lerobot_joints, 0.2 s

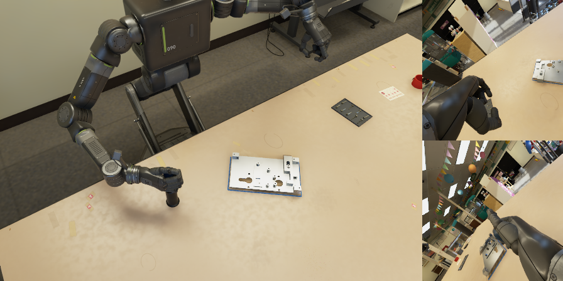R joints 12 46 -12 89 138 -46 -2, 485 -238 162, 0 100 0, 100 0 1, 0, tips 66 95 79, 23 56 88, 5 53 88, -12 52 86, -31 61 85. L joints 75 66 -39 120 68 -102 50, 440 329 331, 0 0 -100, -98 -17 0, 14, tips 17 -26 106, 17 -68 108, 7 -43 74, -10 -40 66, -22 -39 59. Torso joints 272. Base. Camera 1074 -503 1057, -54 35 -77, 54 84 0
{"right_j1.pos": 11.6, "right_j2.pos": 46.4, "right_j3.pos": -11.8, "right_j4.pos": 89.2, "right_j5.pos": 138.1, "right_j6.pos": -45.7, "right_j7.pos": -1.5, "right_grip.pos": 0, "right_thumb_x.pos": 65.9, "right_thumb_y.pos": 94.7, "right_thumb_z.pos": 79.4, "right_index_x.pos": 22.5, "right_index_y.pos": 56.4, "right_index_z.pos": 88.3, "right_middle_x.pos": 5.0, "right_middle_y.pos": 53.3, "right_middle_z.pos": 87.7, "right_ring_x.pos": -11.9, "right_ring_y.pos": 51.5, "right_ring_z.pos": 86.5, "right_little_x.pos": -31.0, "right_little_y.pos": 61.2, "right_little_z.pos": 85.4, "left_j1.pos": 74.8, "left_j2.pos": 65.7, "left_j3.pos": -39.1, "left_j4.pos": 119.6, "left_j5.pos": 67.5, "left_j6.pos": -102.5, "left_j7.pos": 50.4, "left_grip.pos": 15, "left_thumb_x.pos": 17.2, "left_thumb_y.pos": -26.2, "left_thumb_z.pos": 106.4, "left_index_x.pos": 17.3, "left_index_y.pos": -67.5, "left_index_z.pos": 107.6, "left_middle_x.pos": 6.6, "left_middle_y.pos": -43.3, "left_middle_z.pos": 74.2, "left_ring_x.pos": -9.6, "left_ring_y.pos": -40.4, "left_ring_z.pos": 66.0, "left_little_x.pos": -21.7, "left_little_y.pos": -39.4, "left_little_z.pos": 59.2, "t1.pos": 271.8, "forward.pos": 0.0, "left.pos": 0.0, "turn_left.pos": 0.0}

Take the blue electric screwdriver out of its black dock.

{"right_j1.pos": 11.6, "right_j2.pos": 47.5, "right_j3.pos": -11.8, "right_j4.pos": 90.2, "right_j5.pos": 138.0, "right_j6.pos": -45.0, "right_j7.pos": 0.1, "right_grip.pos": 0, "right_thumb_x.pos": 64.3, "right_thumb_y.pos": 95.6, "right_thumb_z.pos": 80.0, "right_index_x.pos": 22.3, "right_index_y.pos": 54.5, "right_index_z.pos": 84.8, "right_middle_x.pos": 5.0, "right_middle_y.pos": 51.3, "right_middle_z.pos": 83.7, "right_ring_x.pos": -12.2, "right_ring_y.pos": 50.1, "right_ring_z.pos": 83.8, "right_little_x.pos": -30.8, "right_little_y.pos": 59.8, "right_little_z.pos": 84.1, "left_j1.pos": 74.9, "left_j2.pos": 65.7, "left_j3.pos": -39.1, "left_j4.pos": 119.7, "left_j5.pos": 67.6, "left_j6.pos": -102.5, "left_j7.pos": 50.4, "left_grip.pos": 15, "left_thumb_x.pos": 17.1, "left_thumb_y.pos": -26.3, "left_thumb_z.pos": 106.4, "left_index_x.pos": 17.3, "left_index_y.pos": -67.6, "left_index_z.pos": 107.6, "left_middle_x.pos": 6.6, "left_middle_y.pos": -43.2, "left_middle_z.pos": 73.4, "left_ring_x.pos": -9.6, "left_ring_y.pos": -40.5, "left_ring_z.pos": 66.1, "left_little_x.pos": -21.5, "left_little_y.pos": -39.3, "left_little_z.pos": 58.5, "t1.pos": 271.7, "forward.pos": -0.1, "left.pos": 0.1, "turn_left.pos": 0.0}
